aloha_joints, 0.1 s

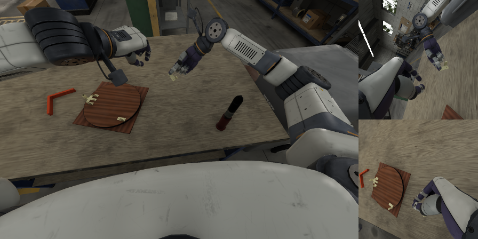R joints 72 37 -65 90 100 -70 80, 557 -31 178, -46 79 -40, 70 4 -71, 0, tips 15 40 125, 17 51 125, 6 45 64, -10 42 57, -21 42 52. L joints 101 51 -86 130 56 -54 35, 507 64 274, 48 -6 -88, -53 78 -34, 2, tips 15 -35 124, 16 -60 125, 7 -44 72, -10 -40 64, -21 -39 58. Torso joints 596. Base. Camera 116 -8 531, 49 -6 -87, -13 -99 0
[1.759, 0.890, -1.498, 2.272, 0.970, -0.942, 0.603, 0.02, 0.015, -0.035, 0.124, 0.016, -0.060, 0.125, 0.007, -0.044, 0.072, -0.010, -0.040, 0.064, -0.021, -0.039, 0.058, 1.248, 0.653, -1.138, 1.569, 1.751, -1.217, 1.397, 0.00, 0.015, 0.040, 0.125, 0.017, 0.051, 0.125, 0.006, 0.045, 0.064, -0.010, 0.042, 0.057, -0.021, 0.042, 0.052, 0.596, 0.000, 0.000, 0.000]

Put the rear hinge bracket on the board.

[1.703, 0.801, -1.513, 2.251, 0.864, -0.849, 0.526, 0.04, 0.015, -0.033, 0.124, 0.016, -0.061, 0.126, 0.007, -0.044, 0.074, -0.010, -0.040, 0.065, -0.021, -0.039, 0.059, 1.288, 0.618, -1.168, 1.585, 1.702, -1.213, 1.669, 0.00, 0.018, 0.052, 0.121, 0.018, 0.044, 0.123, 0.006, 0.045, 0.064, -0.011, 0.042, 0.057, -0.021, 0.041, 0.052, 0.596, 0.000, 0.000, 0.000]
